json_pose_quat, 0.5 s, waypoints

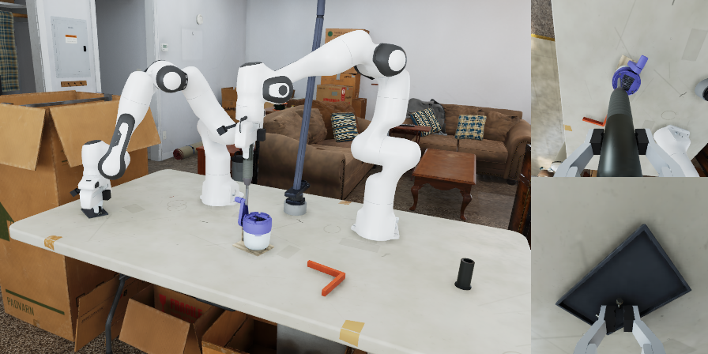R 436 -710 19, 0 0 -100, -93 -36 0, 8. L 433 -20 350, 1 0 -100, -98 -19 -1, 33. Camera 1617 575 662, -87 -39 -28, -42 91 4
{"right": {"position": [0.436, -0.710, 0.019], "rotation": [0.001, 0.824, -0.567, -0.002], "gripper": 0.008}, "left": {"position": [0.433, -0.020, 0.350], "rotation": [0.001, -0.772, 0.636, -0.004], "gripper": 0.033}}

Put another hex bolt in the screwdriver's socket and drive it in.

{"right": {"position": [0.436, -0.710, 0.016], "rotation": [0.001, 0.824, -0.566, -0.002], "gripper": 0.000}, "left": {"position": [0.433, -0.020, 0.351], "gripper": 0.020}}
